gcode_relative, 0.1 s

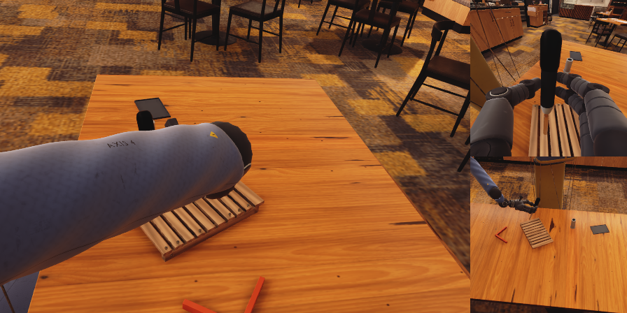R 499 -313 218, -7 91 -40, 100 7 0, 23, tips 0 -24 177, 15 22 178, -15 22 178. Base. Camera 274 -962 708, 46 67 -58, 86 -50 10

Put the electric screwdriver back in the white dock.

G91 G1 X5.8 Y17.7 Z10.8 A1.6 B0.4 C0.3 S7.6
